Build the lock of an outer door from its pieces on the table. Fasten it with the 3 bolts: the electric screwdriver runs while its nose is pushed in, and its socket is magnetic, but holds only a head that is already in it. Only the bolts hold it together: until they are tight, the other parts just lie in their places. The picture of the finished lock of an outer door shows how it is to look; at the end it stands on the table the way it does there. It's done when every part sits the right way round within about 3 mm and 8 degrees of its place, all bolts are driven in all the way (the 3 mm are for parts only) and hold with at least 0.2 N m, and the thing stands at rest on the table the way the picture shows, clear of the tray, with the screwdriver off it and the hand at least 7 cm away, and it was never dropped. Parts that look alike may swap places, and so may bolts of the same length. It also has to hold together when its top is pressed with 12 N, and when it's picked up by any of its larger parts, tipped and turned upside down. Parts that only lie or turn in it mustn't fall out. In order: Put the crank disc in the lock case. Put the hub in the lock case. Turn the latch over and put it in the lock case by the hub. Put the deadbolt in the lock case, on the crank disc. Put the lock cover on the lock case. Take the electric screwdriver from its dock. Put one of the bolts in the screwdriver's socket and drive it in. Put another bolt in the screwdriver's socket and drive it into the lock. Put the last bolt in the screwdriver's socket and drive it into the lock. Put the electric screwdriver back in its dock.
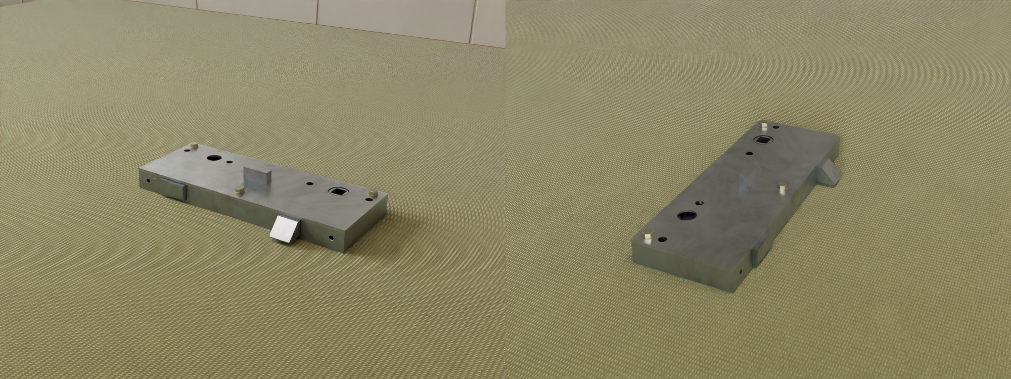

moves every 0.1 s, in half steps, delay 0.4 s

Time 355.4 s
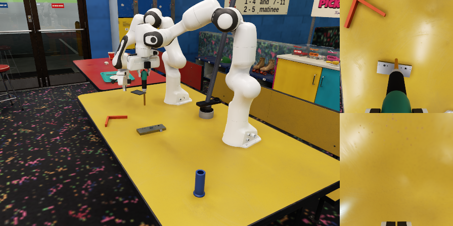C522 R415657744506595468519530593002e476517728 L467595626499600500582500558035e575512582

R493494400481520486500
R495494401481520486500
R501496402480520483500
R510494403480520483500
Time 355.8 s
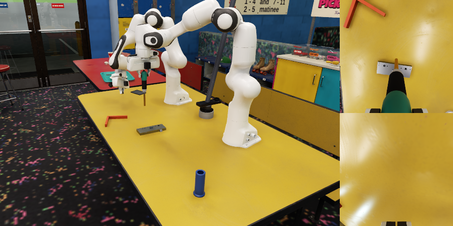C522 R413657725509589456535539585002e476517725 L467596626499600500582501558035e575512582

R521494405481520481500
R529494407481520481500
R537496410481518481500
R543496411482518480500
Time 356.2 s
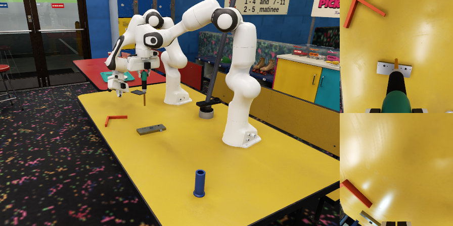C522 R413655704511581443553544573002e475518721 L467596626499600500582500558035e575512582

R544496412483518478500
R543494411482516480500
R544494410482514480500
R545494411481514477500
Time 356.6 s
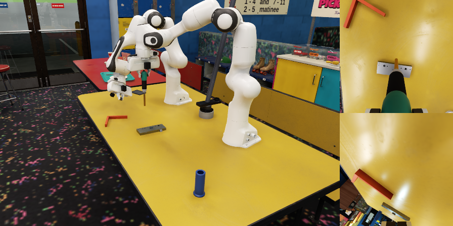C522 R421654682513570430570543556002e477518717 L467596626499600500582500558035e575512582

R548496414482514475500
R552496419482514475500
R557494422484512476500
R561494427484512476500e508506472
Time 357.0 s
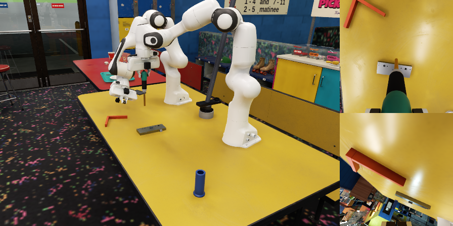C522 R429653665515559421581538544002e478519713 L467596626499600500582500558035e575512582

R570496432482510475500
R574496437483510473500
R576496441483510473500
R573494442484508476500
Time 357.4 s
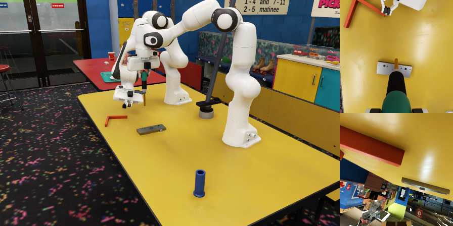C522 R440652648516546413591527531002e478520709 L467596626499600500582500558035e575512582

R564496450485506479500
R552498457488504481500
R537500471492502486500
R522500483495502492500
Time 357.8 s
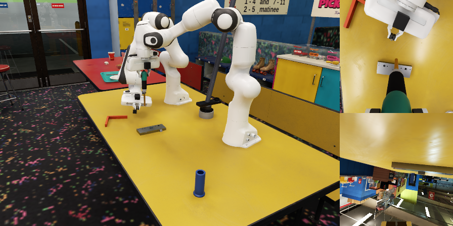C522 R456651634517532407597511522002e480521703 L467596626499600500582500558035e575512582

R511500493
hold
hold
hold
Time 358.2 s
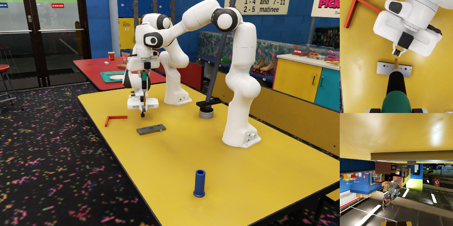C522 R466650626517523404598501518002e480523699 L467596626499600500582500558035e575512582

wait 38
L500502500
L500508500
L500516500
L499520502502500501500
L499520502
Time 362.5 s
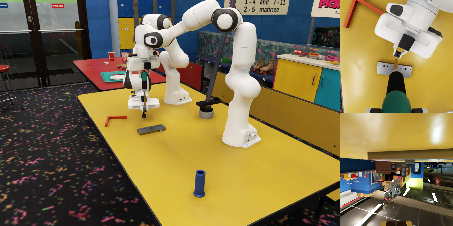C522 R467650625517523404598501518002e480524698 L467596626499600500582501558035e575512582

L500514500
L500508500
hold
L500500500
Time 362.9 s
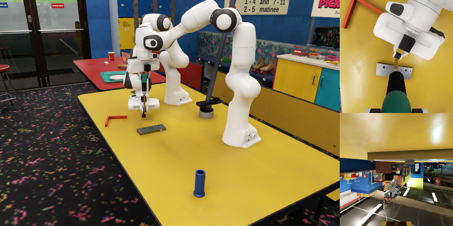C522 R467650625517523404598501518002e480524698 L467599626499600501582500558035e573512582

L501500498
hold
hold
L500500500
R500498500498500499500
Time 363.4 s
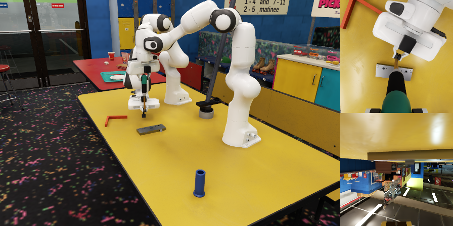C522 R467650625517523404598501518002e480524698 L467601626499600501582500558035e573513582

L503500499
L504500498
L504500498
L501500498
hold
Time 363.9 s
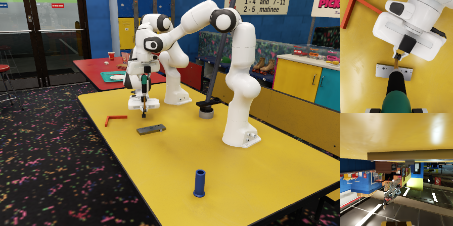C522 R467650625517522404598500518002e480524698 L467601626499600501582500558035e573513582

L497498501
L496498502498500499500
L499498502
hold
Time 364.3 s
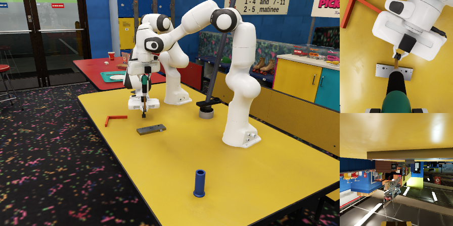C522 R467650625517522404598500518002e480524698 L467601625499600501582501558035e574512582

hold
hold
hold
hold
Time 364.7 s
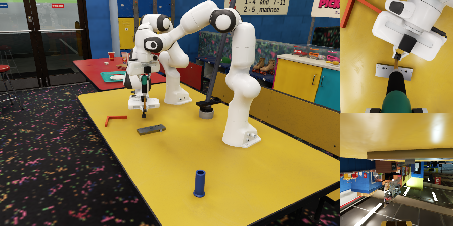C522 R467650625517522404598500518002e480524698 L467602626499600500582500558035e573513582

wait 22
R500502500500500500515
R500502500500500500510
hold
hold
hold
hold
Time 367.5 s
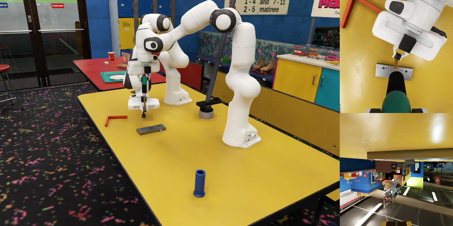C522 R467650625517522404598500518010e480524698 L467602626499600500582501558035e573513582

hold
hold
hold
hold
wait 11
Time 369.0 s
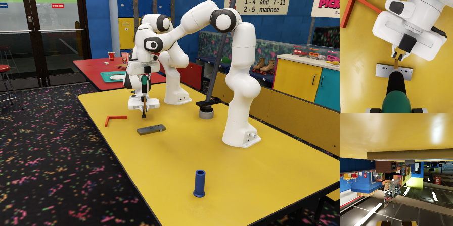C522 R467650625517522404598500518012e480524698 L467601626499600500582501558035e573513582

hold
R498498503 L500496500
R498496508 L500494500
R497494517 L501492498
R496494526 L501492494
R491492534505498503500 L507494485
R487492541509498508500 L513502475
R482488541514496516500 L519512462
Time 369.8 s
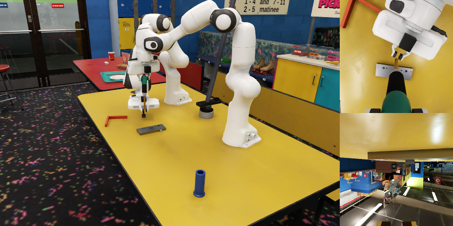C522 R467650626517522404598500518012e480524698 L467601626499600500582501558035e573512582

R480490540521494520500 L527524448
R476488532528490527500 L533530438
R473492528536486534500 L535538435
R470490526541484537500 L531540437
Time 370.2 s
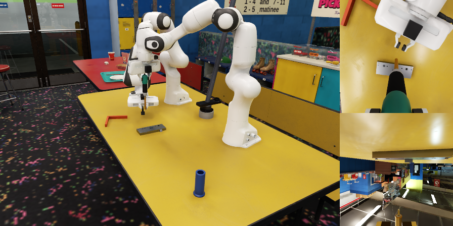C522 R465648633517526405598502518012e482521703 L468601623499600500582501558035e576512582

R467490527544482536500 L527540448
R467488527543478533500 L520534463500500500500
R468488525543476533500 L514532473
R468488525544476532500 L508526484
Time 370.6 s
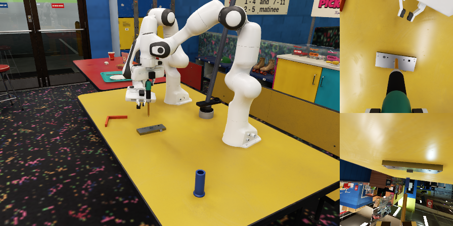C522 R460646641517546413595516527012e490515711 L475607610499600500582501558035e582510582

R467490527545474530500 L504522493
R466488524542474528500 L501514498
R471488520538476523500 L500508500
R475490518535476519500
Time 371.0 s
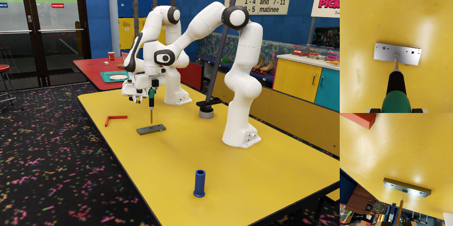C522 R453644647514574434583527548012e497512716 L479615602499600501582501558035e584510582

R476492520533476515500 L502500501
R476490520533476515500
R477490521531476514500
R480490518529478511500
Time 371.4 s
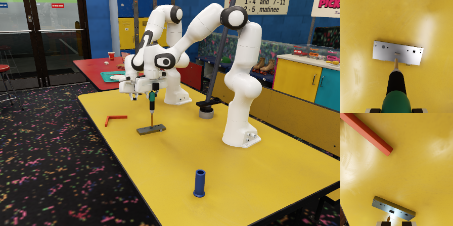C522 R446642653508593464565522572012e500510719 L480619601499600501582501558035e582510581

R481492516524482507500
R487494513517486506500
R493498507510492504500
hold
